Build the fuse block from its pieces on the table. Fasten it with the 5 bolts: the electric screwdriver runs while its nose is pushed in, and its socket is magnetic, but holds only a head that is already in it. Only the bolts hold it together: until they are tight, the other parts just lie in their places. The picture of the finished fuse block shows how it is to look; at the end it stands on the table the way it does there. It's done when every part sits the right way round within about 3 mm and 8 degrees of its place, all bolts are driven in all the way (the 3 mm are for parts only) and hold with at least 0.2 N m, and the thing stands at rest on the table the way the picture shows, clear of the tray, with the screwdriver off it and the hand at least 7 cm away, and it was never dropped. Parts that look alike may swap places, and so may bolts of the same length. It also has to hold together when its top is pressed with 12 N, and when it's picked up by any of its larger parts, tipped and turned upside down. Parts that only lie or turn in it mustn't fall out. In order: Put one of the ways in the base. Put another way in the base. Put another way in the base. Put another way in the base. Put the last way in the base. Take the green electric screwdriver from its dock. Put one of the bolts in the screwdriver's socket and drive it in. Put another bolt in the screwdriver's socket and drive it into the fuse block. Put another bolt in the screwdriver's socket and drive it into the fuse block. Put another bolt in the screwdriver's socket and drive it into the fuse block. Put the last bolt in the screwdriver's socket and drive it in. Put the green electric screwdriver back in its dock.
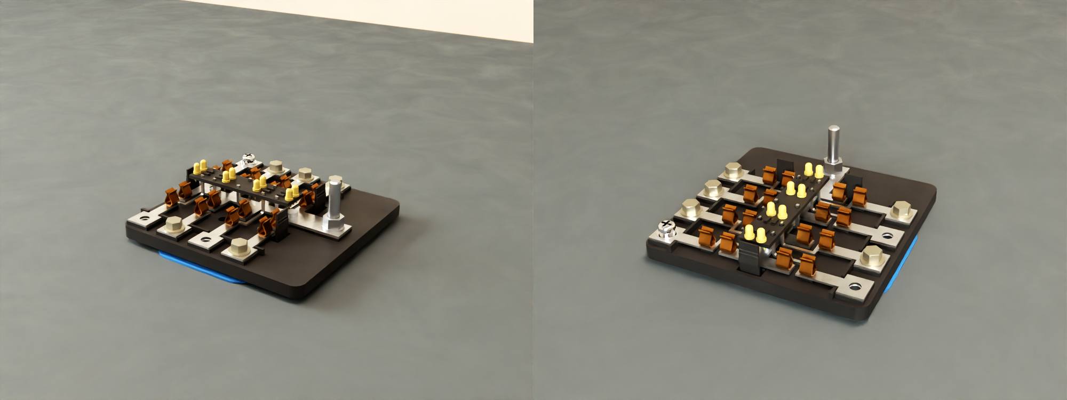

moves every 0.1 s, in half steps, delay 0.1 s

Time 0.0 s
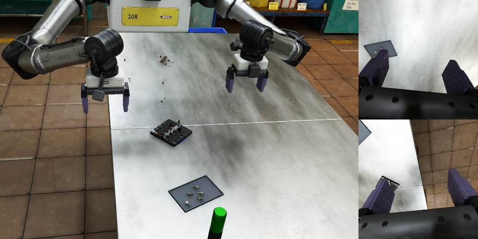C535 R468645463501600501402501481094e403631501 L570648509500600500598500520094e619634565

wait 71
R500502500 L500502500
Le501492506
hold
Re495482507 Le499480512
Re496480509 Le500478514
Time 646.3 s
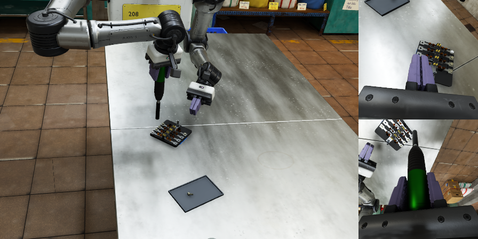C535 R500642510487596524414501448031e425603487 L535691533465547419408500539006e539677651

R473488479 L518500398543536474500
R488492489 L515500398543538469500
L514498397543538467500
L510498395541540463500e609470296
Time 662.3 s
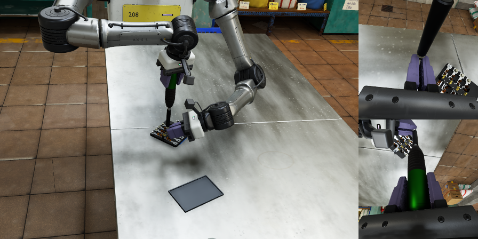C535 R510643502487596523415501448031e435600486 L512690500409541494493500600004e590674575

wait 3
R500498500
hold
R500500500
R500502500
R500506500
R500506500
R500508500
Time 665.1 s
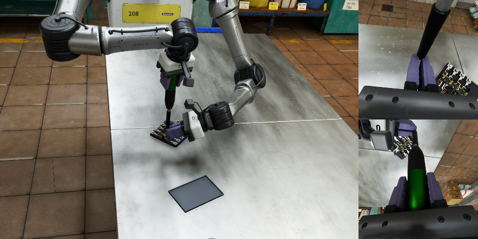C535 R510644502486596523415500448031e435606487 L512690500409542494493500600004e590674576

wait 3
L500500500499500502515
R500498500 L500500500499500502511
hold
R500496500
hold
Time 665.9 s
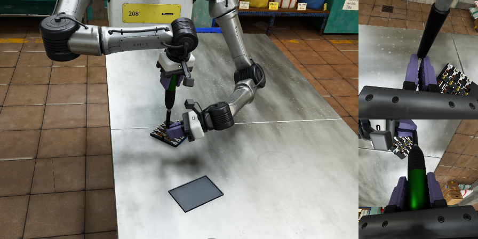C535 R510644502487596523415500448031e435606487 L512690500409541494493500600011e590674576

hold
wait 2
R500496500
hold
R500492500
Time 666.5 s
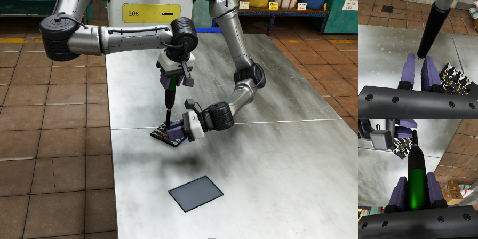C535 R510644502487596523415501448031e435606487 L512690500409541494493500600015e590674576

R501486498
R501480498
R500480500
R500484500
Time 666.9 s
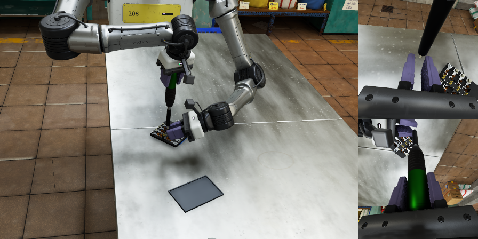C535 R510642502487596523415501448031e435605487 L512690500409541494493500600015e590674576

hold
hold
hold
hold
Re504536505 Le524480487
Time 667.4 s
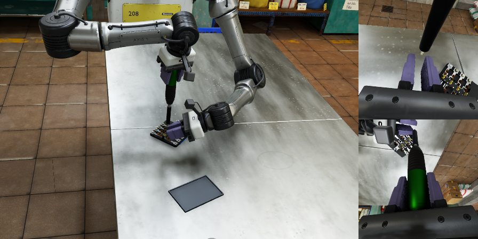C535 R510640502487596523415501448031e436604487 L512690500409541494493500600015e590674576

hold
hold
hold
hold
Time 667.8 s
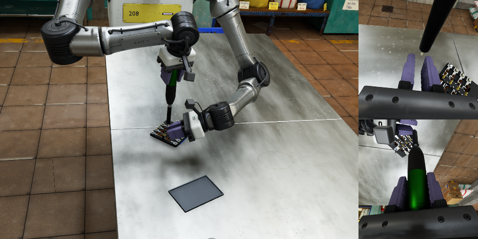C535 R510640502487597523415501448031e436609487 L513690500409541494493500600015e593671574

hold
hold
hold
hold
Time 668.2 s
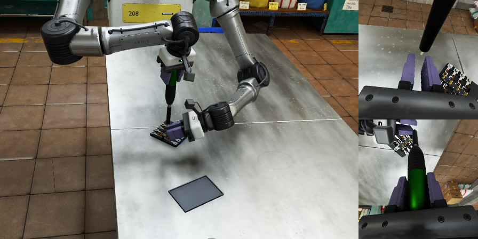C535 R510640502487596523415501448031e436609487 L512690500409541494493500600015e593671574

hold
hold
hold
hold
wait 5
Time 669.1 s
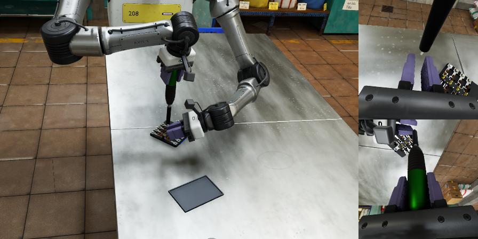C535 R510640502487596523415501448031e436609487 L512690500409541494493500600015e593671574

hold
hold
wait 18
L505500506500498500500
L510502517
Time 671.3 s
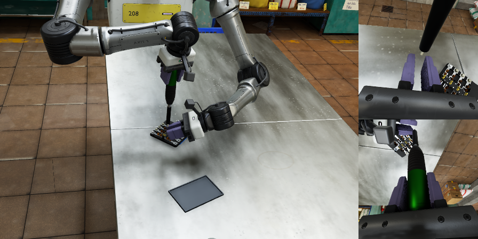C535 R510640502487596523415501448031e436609487 L512690500409541494493500600015e593671575

L519508535502492501500
L528510551502488501500
R504502505e501494498 L539514569500482503500
R510508514e506488499 L545516578499478504500
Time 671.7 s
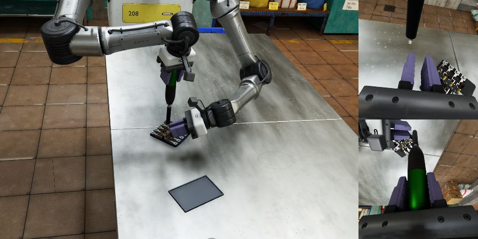C535 R510640502487596523415501448031e436608487 L517691508409541488487499599015e599671587

R517518524e513478499 L546518584499474504500
R524526536e520470499 L545514583499474504500
R529540545e529488501 L540516575499478504500
R534546553 L536514564499484502500
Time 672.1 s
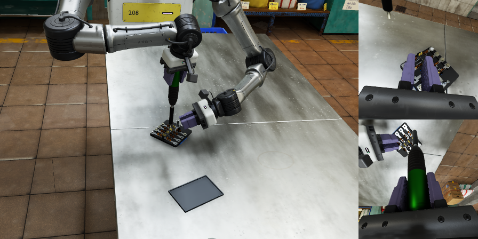C535 R513644506487596523415501448031e439605487 L525694523411538474471499596015e605667605

R534552553 L527510546499490502500
R533556547 L518504527499494502500
R523560533 L506504512
R513556519
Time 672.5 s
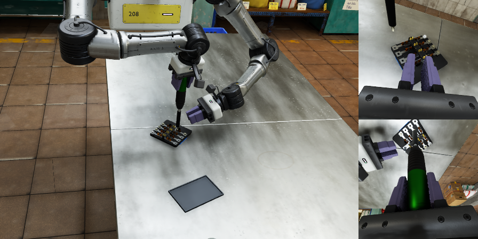C535 R520655517487596523415501448031e446610489 L531696533414537466463500593015e610663618

R503542507 L500500500
R500528500
R501514498
R501504498
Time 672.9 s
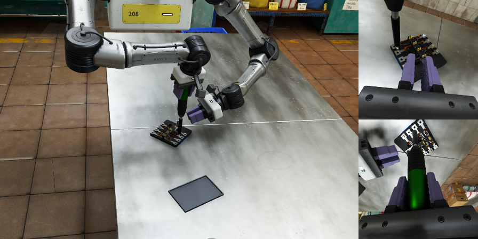C535 R521664520487596523415501448031e449616490 L531696533414536465463500593015e610663619

hold
hold
hold
hold
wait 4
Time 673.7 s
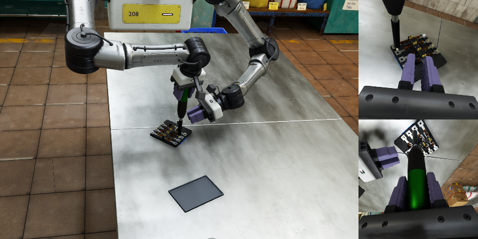C535 R522665519487596523415501448031e449616490 L531696533414536466463500593015e610663619

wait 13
R500500500
R502504501
R502508501
R502510501
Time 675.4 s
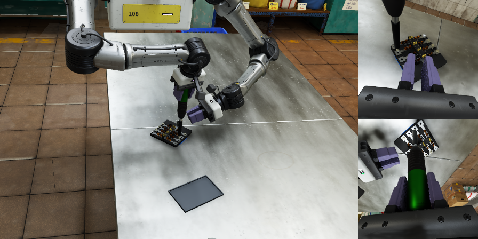C535 R522666520487596523415501448031e449617490 L531696533414537466463500593015e610663619

R500508500
hold
hold
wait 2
Re499510502
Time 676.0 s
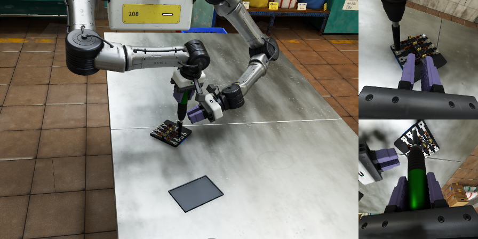C535 R522667520487596523415501448031e449617490 L531696533414536466463500593015e610663619

hold
hold
R500498500
hold
hold
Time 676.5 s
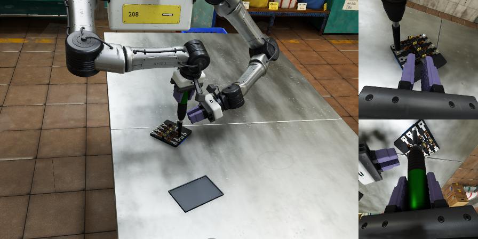C535 R522667520487596523415501448031e449619491 L531696533414537466463500593015e610663619

hold
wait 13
R500500500
R500502500
hold
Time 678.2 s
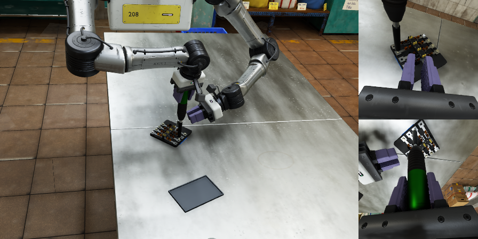C535 R522668520487596523415501448031e449619491 L531696533414536466463500593015e610663619

R501502498
R501504498
hold
hold
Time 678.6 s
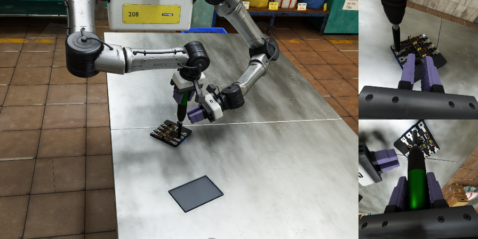C535 R522668520487596523415501448031e449619491 L531696533414536466463500593015e610663619

hold
R500498500
Re498518506
hold
hold
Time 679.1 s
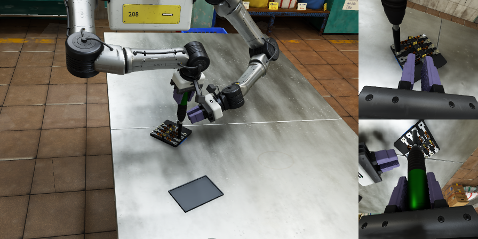C535 R522668520487597523415501448031e448621491 L531696533414536466463500593015e610663619

hold
hold
hold
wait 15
R500504500
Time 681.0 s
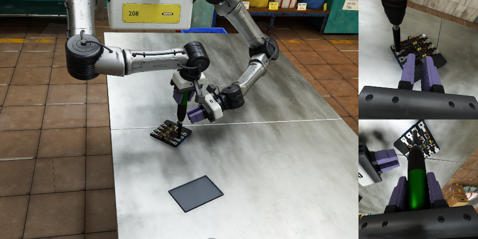C535 R522669520487596523415501448031e448622492 L531696533414537466463500593015e610663619

R500508500
R500512500
R500512500
R500514500
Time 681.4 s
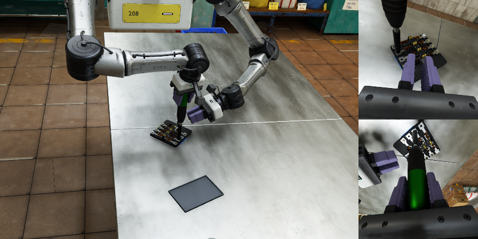C535 R522670520487596523415500448031e448623492 L531696533414536466463500593015e610663619

hold
hold
hold
R500508500
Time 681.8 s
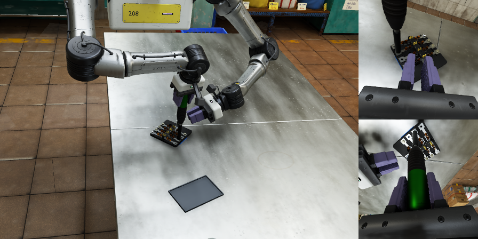C535 R522671520486596523415500448031e448623492 L531696533414536466463500593015e609663619

R500510500
hold
hold
R499510502
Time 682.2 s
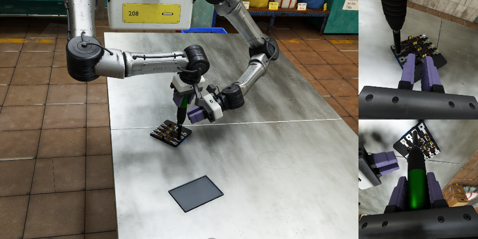C535 R522671520486596523415500448031e449623492 L531696533414536466463500593015e609663619

hold
hold
hold
hold
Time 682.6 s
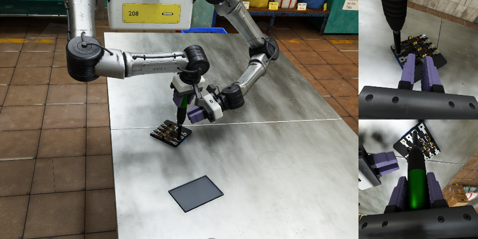C535 R522671520486596523415500448031e448623492 L531696533414536466463500593015e609663619

hold
Re494548515
R500508500 L499500502500498500485
R500512500 L493502503
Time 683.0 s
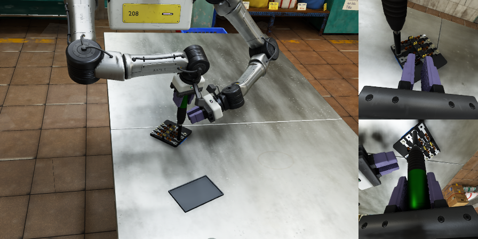C535 R522672520486596522415500448031e448629494 L531696533414537465463500593015e610663619

L484504501500494500500
L476506500500486500500
R499508502 L469508503500480500500
L464508502500476500500
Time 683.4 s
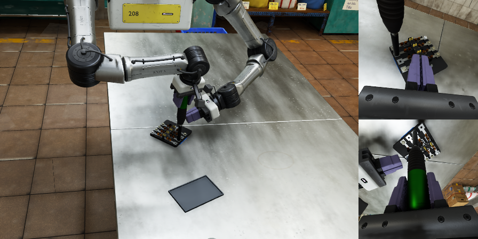C535 R522672519486596523415500448031e448629494 L527697533416537460457500590000e608664620

R499510502 L461510497500474500500
L455510491500476500500
L454512485500482500500
L459512481500490500500
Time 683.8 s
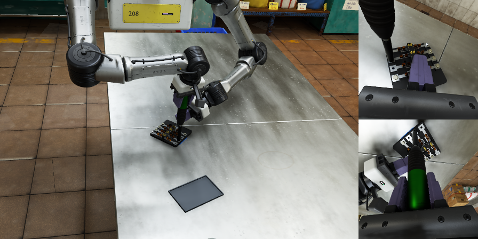C535 R522672520486596523415500447031e448629494 L518700532425536445441500581000e596672625

R499510502500504500500 L468510483
L480506486
L489506492
R499512502 L495508497
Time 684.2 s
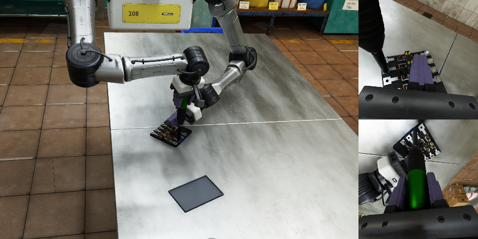C535 R522672519486596523414500448031e448629494 L513701528425536444440500580000e590676624

L499508502
L502510501
L500510503
L502510501
